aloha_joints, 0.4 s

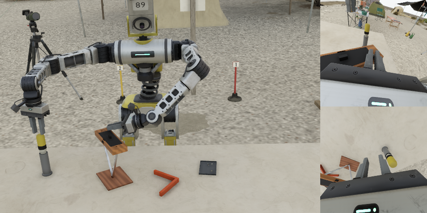R joints 89 47 -87 54 -92 92 27, 557 -407 272, 0 0 -100, -33 -94 0, 30. L joints 89 12 -130 81 -134 -36 38, 433 -131 224, -8 -97 -23, -100 9 0, 6. Torso joints 481. Base. Camera 1914 204 922, -92 -7 -38, -5 100 -4
[1.555, 0.202, -2.275, 1.407, -2.335, -0.626, 0.655, 0.06, 1.556, 0.814, -1.513, 0.946, -1.606, 1.603, 0.468, 0.27, 0.481, 0.000, 0.000, 0.000]

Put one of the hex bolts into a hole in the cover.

[1.546, 0.202, -2.277, 1.401, -2.337, -0.629, 0.649, 0.05, 1.556, 0.814, -1.512, 0.947, -1.606, 1.603, 0.469, 0.27, 0.481, 0.000, 0.000, 0.000]
